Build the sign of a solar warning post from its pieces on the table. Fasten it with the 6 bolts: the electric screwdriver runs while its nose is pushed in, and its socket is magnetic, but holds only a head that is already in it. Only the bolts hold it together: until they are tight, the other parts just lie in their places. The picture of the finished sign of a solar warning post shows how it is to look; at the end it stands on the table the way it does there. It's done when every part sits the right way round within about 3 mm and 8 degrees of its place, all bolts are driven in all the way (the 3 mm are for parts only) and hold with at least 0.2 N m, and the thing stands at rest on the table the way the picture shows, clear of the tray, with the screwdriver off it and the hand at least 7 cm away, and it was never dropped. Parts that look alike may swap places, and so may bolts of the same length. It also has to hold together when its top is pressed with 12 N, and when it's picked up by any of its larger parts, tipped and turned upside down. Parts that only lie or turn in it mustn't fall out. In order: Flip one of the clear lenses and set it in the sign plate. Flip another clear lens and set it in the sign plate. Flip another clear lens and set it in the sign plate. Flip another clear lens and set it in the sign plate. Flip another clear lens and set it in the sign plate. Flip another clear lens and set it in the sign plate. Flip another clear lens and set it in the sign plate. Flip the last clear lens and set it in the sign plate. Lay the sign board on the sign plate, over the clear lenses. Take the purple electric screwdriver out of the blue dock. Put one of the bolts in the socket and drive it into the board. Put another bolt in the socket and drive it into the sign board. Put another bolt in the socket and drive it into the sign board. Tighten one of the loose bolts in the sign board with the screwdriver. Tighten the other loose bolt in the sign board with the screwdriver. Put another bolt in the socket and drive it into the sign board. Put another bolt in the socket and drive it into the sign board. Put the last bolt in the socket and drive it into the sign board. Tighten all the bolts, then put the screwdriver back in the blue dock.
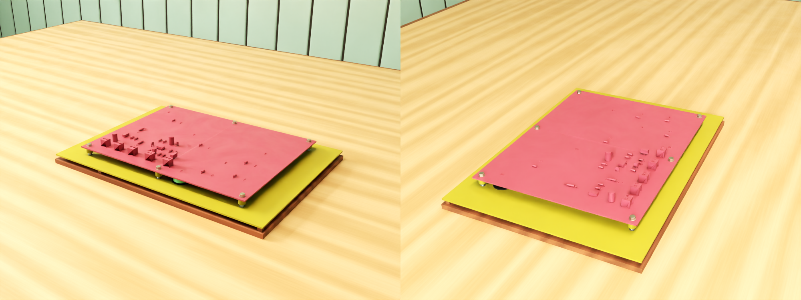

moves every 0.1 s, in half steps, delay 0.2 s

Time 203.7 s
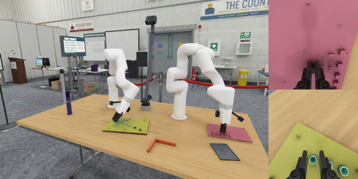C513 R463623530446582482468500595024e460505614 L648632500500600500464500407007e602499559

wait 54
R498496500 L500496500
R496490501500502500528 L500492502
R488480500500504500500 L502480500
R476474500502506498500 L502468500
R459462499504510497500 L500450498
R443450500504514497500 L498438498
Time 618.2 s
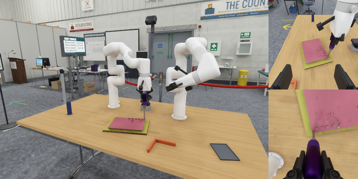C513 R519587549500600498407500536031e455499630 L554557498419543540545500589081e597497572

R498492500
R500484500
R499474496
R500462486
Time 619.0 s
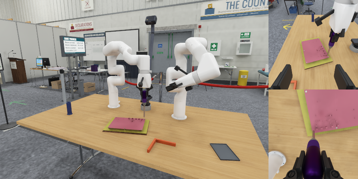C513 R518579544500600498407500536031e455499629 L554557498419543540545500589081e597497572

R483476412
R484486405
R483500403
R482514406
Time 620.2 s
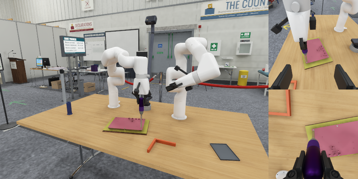C513 R512584505500600499407500536031e457516598 L554557498419543540545500589081e597497572

hold
hold
hold
hold
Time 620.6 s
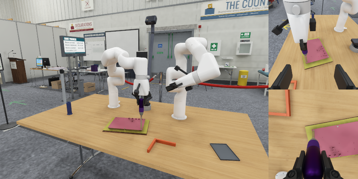C513 R511584505500600498407500536031e457515598 L554557498419543540545500589081e597497572

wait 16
R500500500
R500504500
R500508500
R500508500
R500504500
R500502500
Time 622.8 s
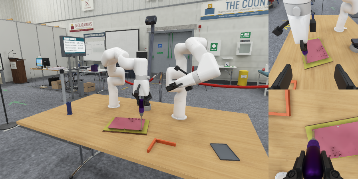C513 R511586505500600498407500536031e457516598 L554557498419543540545500589081e597497572

R498502502
R496502503
R496504501
R498502498
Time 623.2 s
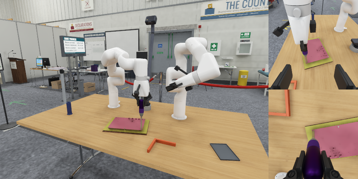C513 R511586506500600498407501536031e456515598 L554557498419543540545500589081e597497572

R500502498
R502502498
R504502497
R504500499
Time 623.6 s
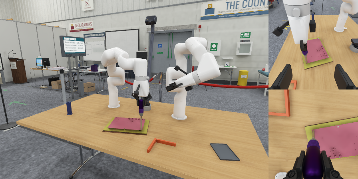C513 R511586505500600499407500536031e456516598 L554557498419543540545500589081e597497572

hold
R503498504
hold
R503498504
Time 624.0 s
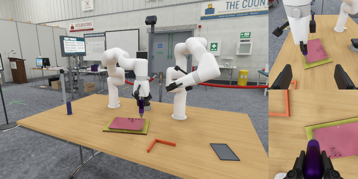C513 R511586505499600498407500536031e457516598 L554557498419543540545500589081e597497572

R501498504
R498500502
hold
R497500496
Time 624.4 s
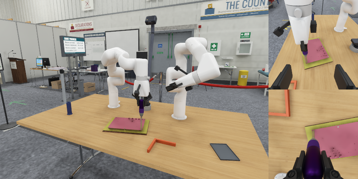C513 R512586506500600498407500536031e456515599 L554557498419543540545500589081e597497572

hold
hold
hold
hold
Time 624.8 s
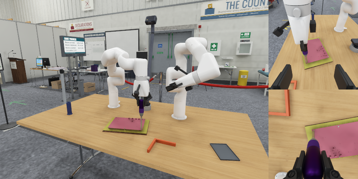C513 R511586505500600498407500536031e457516598 L554557498419543540545500589081e597497572

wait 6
R500506500
R500510500
R500514500
R500516500
hold
R498514500
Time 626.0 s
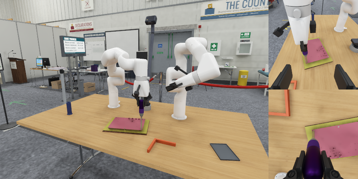C513 R512587505500600498407501536031e457516598 L554557498419543540545500589081e597497572

hold
hold
R500510502
hold
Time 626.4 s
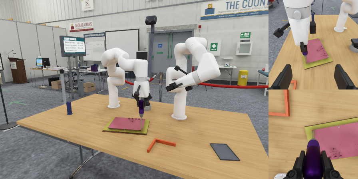C513 R511587505500600498406500535032e457516598 L554557498419543540545500589081e597497572

hold
R500510500
hold
hold
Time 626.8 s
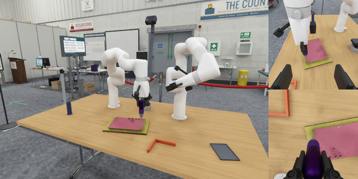C513 R511587505500600498407500536032e457516598 L554557498419543540545500589081e597497572

hold
hold
hold
hold
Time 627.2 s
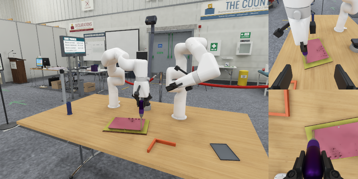C513 R511587505500600498407500536032e457516598 L554557498419543540545500589081e597497572

Re514496508
hold
hold
hold
hold
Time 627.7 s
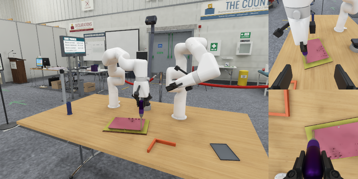C513 R511587505499600498407500536032e458515599 L554557498419543540545500589081e597497572

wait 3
R500510502
R500506502
R500500502
R500494500
R500486502
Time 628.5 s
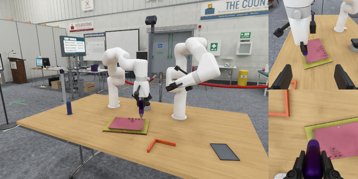C513 R511587505500600498407500536032e458515599 L554557498419543540545500589081e597497572

R496476503
R487462504
R474456504
R455464508
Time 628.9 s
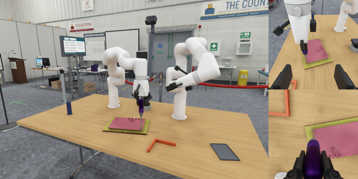C513 R510583506500600498407500536032e458514600 L554557498419543540545500589081e597497572

R439472511
R423480513
R415492515
R419510514
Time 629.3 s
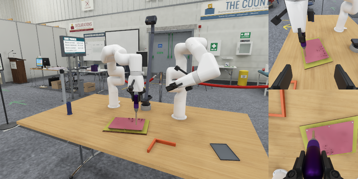C513 R499578508500600498407500536032e454509606 L554557498419543540545500589081e597497572

R433522512
R455528508
R470526503
R486520500
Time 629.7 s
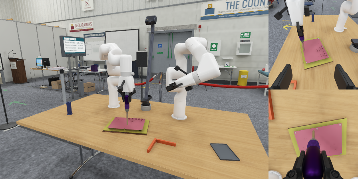C513 R485581510500600498407501536032e450506611 L554557498419543540545500589081e597497572

R494512501
R500504500
hold
hold
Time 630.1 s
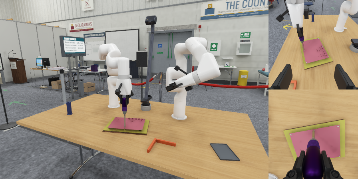C513 R483585510500600498407500536032e449506611 L554557498419543540545500589081e597497572

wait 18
R498500500
R498504502
R496508503
R498506502
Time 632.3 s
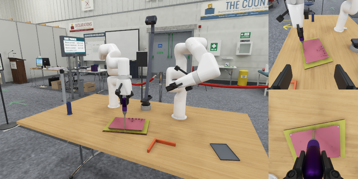C513 R483585511500600498407500536032e449505612 L554557498419543540545500589081e597497572

R498502500
R500500500
R500502500
R498502502
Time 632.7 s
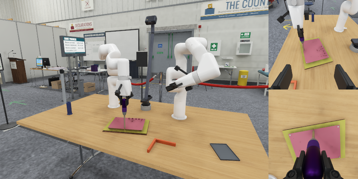C513 R483586511500600498407500536032e449505612 L554557498419543540545500589081e597497572

R498500500
hold
R500500498
R500500498
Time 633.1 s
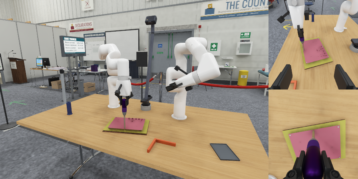C513 R483586511500600498407501536032e449505612 L554557498419543540545500589081e597497572

R502500498
R502500498
R504500499
hold
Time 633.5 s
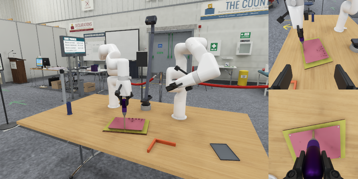C513 R483586510500600499407500536032e449506611 L554557498419543540545500589081e597497572

R503500504
hold
R501500504
R498500502
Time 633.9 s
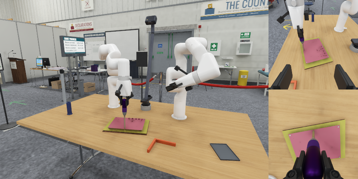C513 R483586511499600498407500536032e449505612 L554557498419543540545500589081e597497572

hold
R500500498
hold
hold
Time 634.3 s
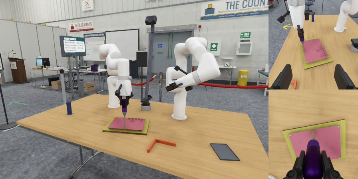C513 R483586511500600498407500536032e449505612 L554557498419543540545500589081e597497572

hold
hold
hold
hold
hold
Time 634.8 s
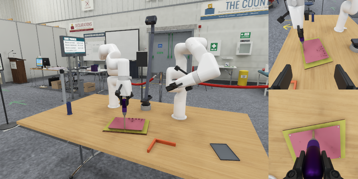C513 R483586511500600498407500536032e449505612 L554557498419543540545500589081e597497572

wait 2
R500504500
R500510500
R500512500
R500514500
R500514502
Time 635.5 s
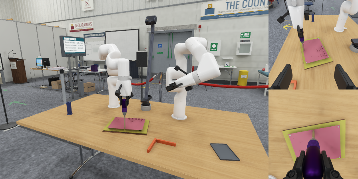C513 R483587511500600498407500536032e449506611 L554557498419543540545500589081e597497572

hold
R500512502
hold
hold
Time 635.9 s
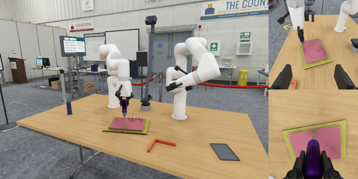C513 R483587511499600498406500535032e449506611 L554557498419543540545500589081e597497572

hold
hold
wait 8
Re509500503
hold
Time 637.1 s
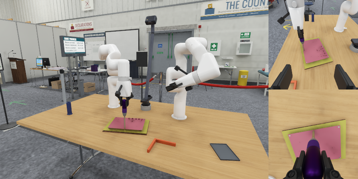C513 R483588511499600498407500536032e449506611 L554557498419543540545500589081e597497572

hold
hold
R498512500
hold
hold
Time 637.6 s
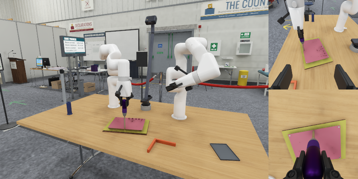C513 R483588511499600498407500536032e450506611 L554557498419543540545500589081e597497572

hold
hold
hold
hold
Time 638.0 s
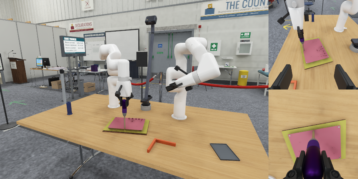C513 R483588510500600499407500536032e450506611 L554557498419543540545500589081e597497572

hold
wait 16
R500510502
R500506502
R498502500
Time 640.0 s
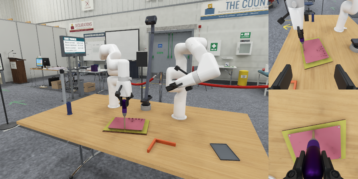C513 R483588511500600499407500536032e450506611 L554557498419543540545500589081e597497572

R498498500
R498490500
R500482500
R493472505500506500500
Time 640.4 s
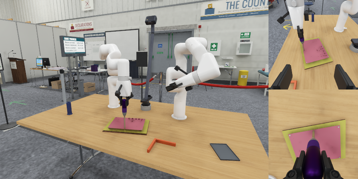C513 R483587511500600498407501536032e450505612 L554557498419543540545500589081e597497572

R482460511500512500500
R463464523500522500500
R447468532502532500500
R434462542502542500500
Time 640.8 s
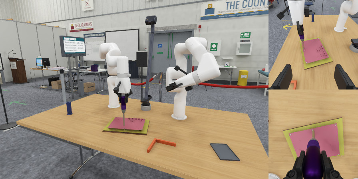C513 R479581513500600498410501543032e450503616 L554557498419543540545500589081e597497572

R423460550502550500500
R415464557502554500500
R409466558500558500500
R409466560500558500500
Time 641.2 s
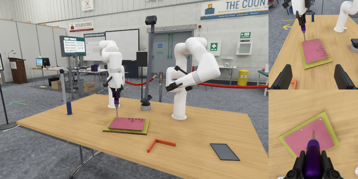C513 R462573524500600499433500574032e448499628 L554557498419543540545500589081e597497572

R409472560502556500500
R405478559502556500500
R407482561502556500500
R409486560500556500500
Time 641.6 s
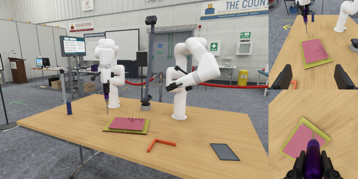C513 R445568535500600499463500593032e448497642 L554557498419543540545500589081e597497572

R409488562500556500500
R411492562502556500500
R407490563502556500500
R401490564502558500500
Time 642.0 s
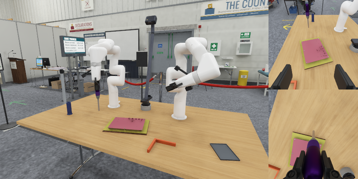C513 R427566548500600500502500600032e450497652 L554557498419543540545500589081e597497572

R403488563500558500500
R409490558500556502500
R405488561502556502500
R405486559502556500500
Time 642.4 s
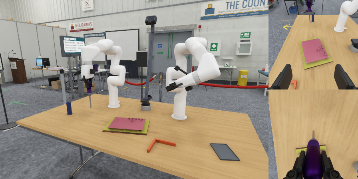C513 R407564561500600500543500590032e452498658 L554557498419543540545500589081e597497572

R405484559500556500500
R407486559500556502500
R409486560500556502500
R409482560500556502500
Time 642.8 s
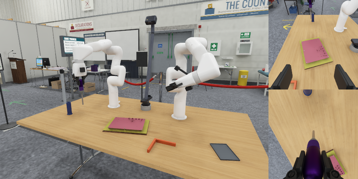C513 R388562573500600501574499567032e452498657 L554557498419543540545500589081e597497572

R407482561500558500500
R409486558502556500500
R407484559502556502500
R418486553500550502500
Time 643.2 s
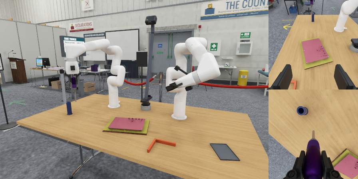C513 R367558587500600501596499528032e450497654 L554557498419543540545500589081e597497572

R429492547500544502500
R447502536500532500500
R467510522500520500500
R480514514500512502500
